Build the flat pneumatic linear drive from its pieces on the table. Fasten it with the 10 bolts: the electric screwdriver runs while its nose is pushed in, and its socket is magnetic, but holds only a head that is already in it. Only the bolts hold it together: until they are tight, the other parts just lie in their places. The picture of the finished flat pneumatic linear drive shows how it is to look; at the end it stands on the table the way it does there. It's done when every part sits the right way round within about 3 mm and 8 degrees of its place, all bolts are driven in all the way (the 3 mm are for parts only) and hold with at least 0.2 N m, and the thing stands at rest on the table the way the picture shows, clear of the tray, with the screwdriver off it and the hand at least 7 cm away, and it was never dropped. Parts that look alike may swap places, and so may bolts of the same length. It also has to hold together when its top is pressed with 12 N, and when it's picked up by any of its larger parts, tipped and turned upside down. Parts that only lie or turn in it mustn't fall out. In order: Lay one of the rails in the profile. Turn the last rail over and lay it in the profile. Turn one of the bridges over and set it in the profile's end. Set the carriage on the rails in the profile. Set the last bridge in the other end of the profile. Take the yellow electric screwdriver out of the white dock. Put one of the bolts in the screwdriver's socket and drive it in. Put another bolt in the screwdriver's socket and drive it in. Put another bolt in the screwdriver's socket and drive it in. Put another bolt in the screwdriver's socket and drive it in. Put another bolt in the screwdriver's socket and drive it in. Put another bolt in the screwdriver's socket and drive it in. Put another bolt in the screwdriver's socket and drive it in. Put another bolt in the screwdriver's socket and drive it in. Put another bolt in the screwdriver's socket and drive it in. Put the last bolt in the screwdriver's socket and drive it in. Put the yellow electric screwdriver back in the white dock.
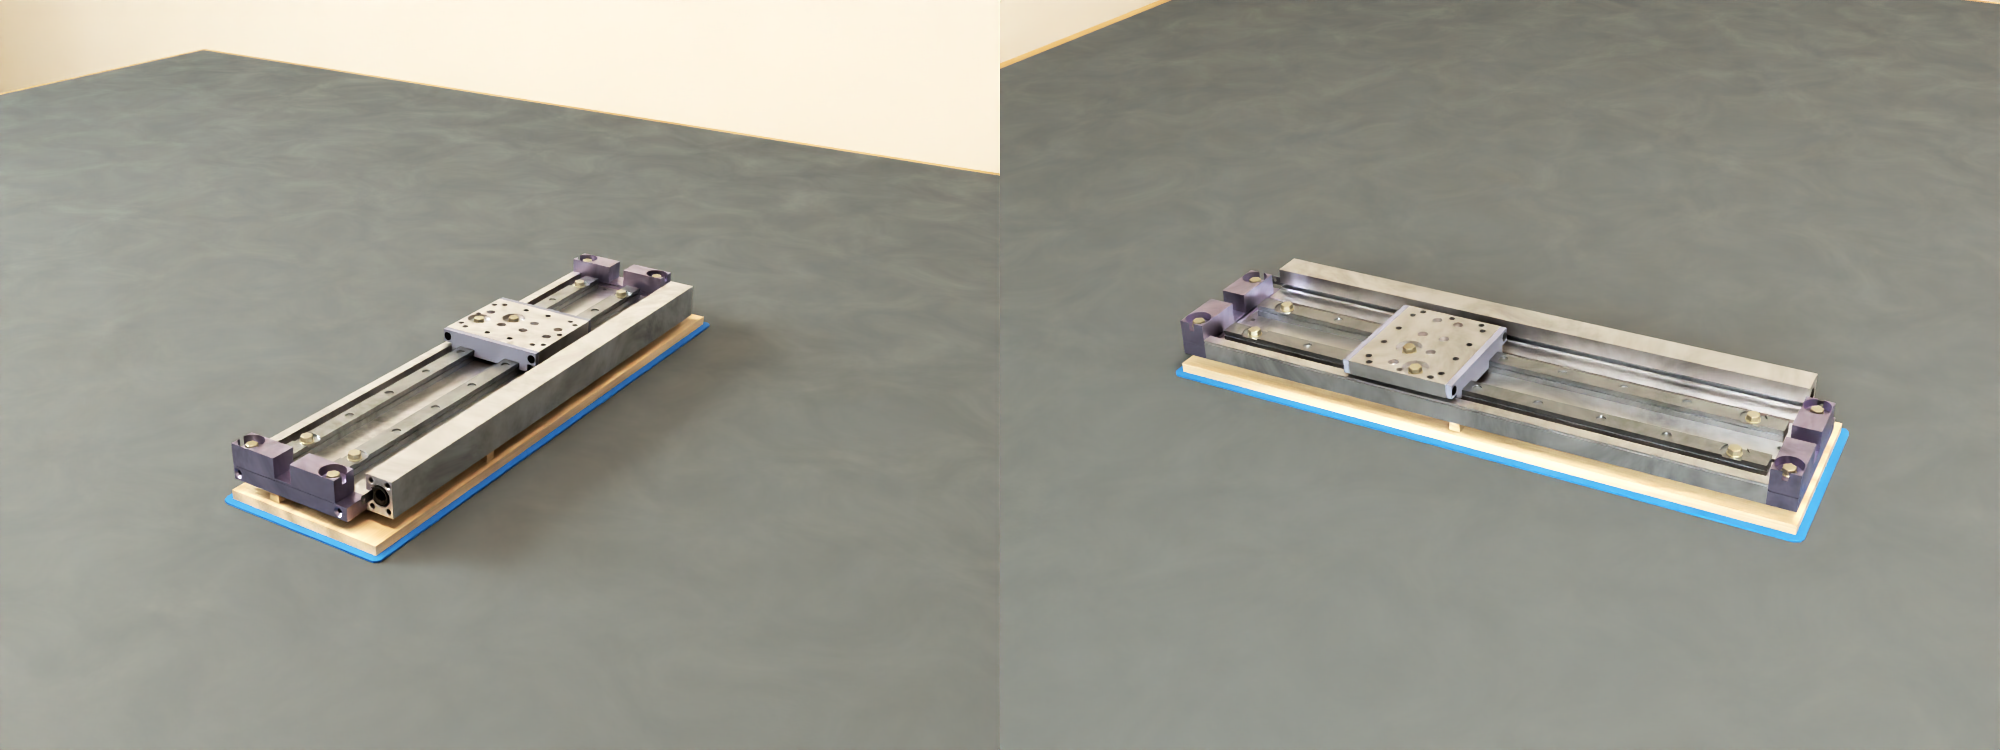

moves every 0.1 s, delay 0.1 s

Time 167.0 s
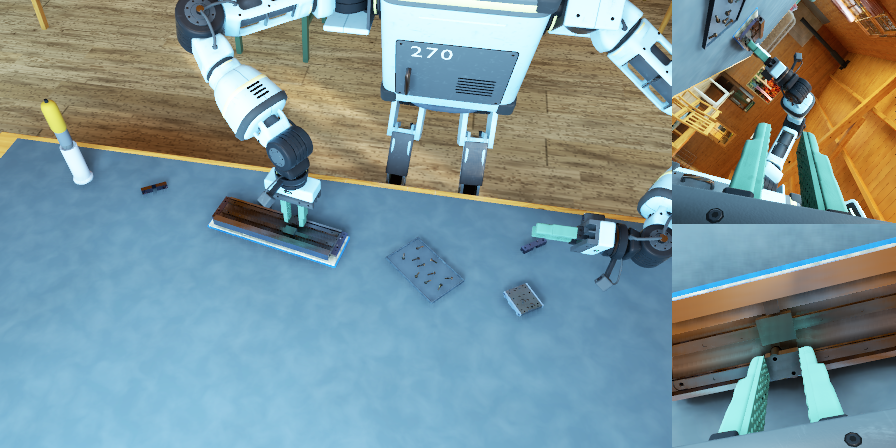C550 R472744458499600499407499537026e427651508 L593714427402500519491413451023e685688478

R502502501
R500502501
R499502501
hold
R498502500
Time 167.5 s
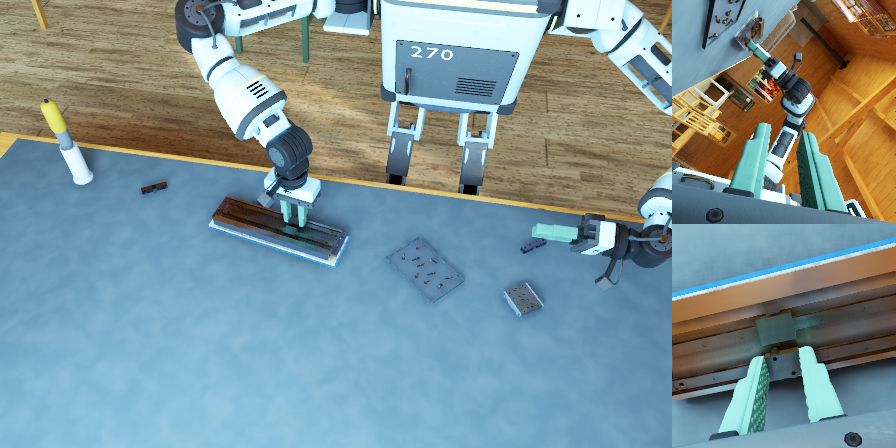C550 R472744458499600499407500536026e427651508 L593714427402500519491413451023e685688478

R499501498
R500502499
R502502500
R502502501
hold
